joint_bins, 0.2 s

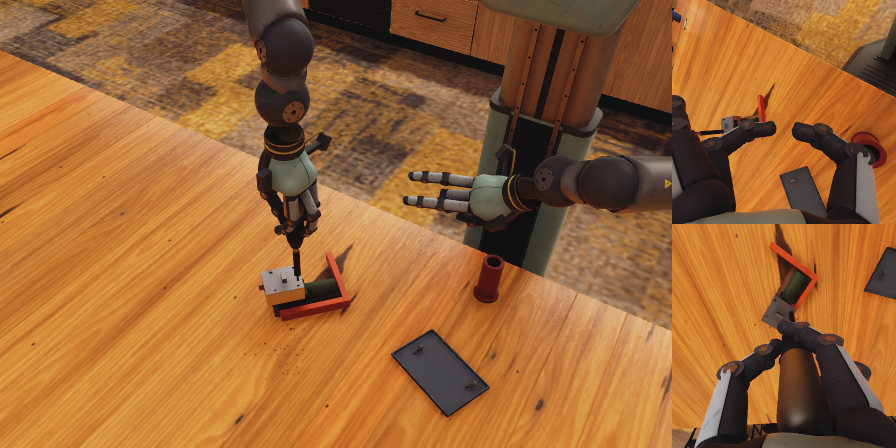R joints 102 33 -127 96 -60 6 67, 535 -226 983, -1 -2 -100, 9 100 -2, 25, tips 0 -9 144, 23 2 146, 0 34 146, -23 -1 145. L joints 21 36 -48 115 -67 -16 70, 331 -20 943, -12 -70 -71, -49 66 -57, 16, tips 0 18 129, 23 -103 129, 0 -16 130, -23 -102 129. Torso joints 881. Base. Camera 1121 245 1679, -61 -39 -69, -54 84 0

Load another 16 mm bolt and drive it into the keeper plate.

128 128 128 128 128 128 128 21 128 128 128 128 128 127 128 128 128 128 128 128 160 119 100 116 116 118 121 31 128 128 128 128 128 128 128 128 128 128 128 128 128 128 128 128
